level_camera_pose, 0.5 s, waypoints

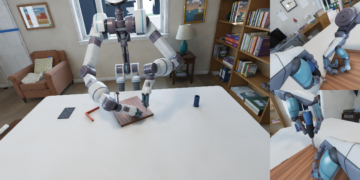R -49 732 932, 34 77 54, 85 0 -53, 0, tips 24 43 133, 27 73 136, 8 54 93. L 32 627 915, -1 100 -2, 21 2 98, 21, tips 22 -37 153, 34 -79 154, 9 -77 154. Base. Camera 760, -4 49 87, 100 9 0
R488683483534577554585500447000t500500500i500500500m500500500 L508657479499600498521502598021t500500500i500500500m500500500 B500500500

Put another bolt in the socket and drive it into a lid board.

L508658479499600498521502598006t503469489i497519493m499511495
